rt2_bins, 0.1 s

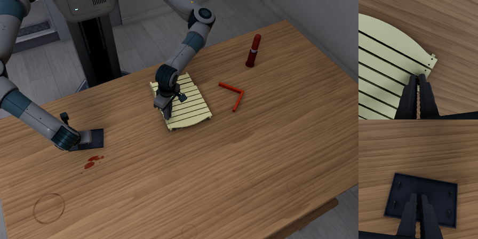R 602 -254 31, -48 14 -86, 28 96 0, 8. L 667 123 51, 0 0 -100, 51 -86 0, 6. Base. Camera 1363 -198 1133, -50 27 -82, 46 89 2

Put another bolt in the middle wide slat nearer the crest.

0 128 128 128 128 128 128 237 128 128 127 128 128 128 247 128 128 128
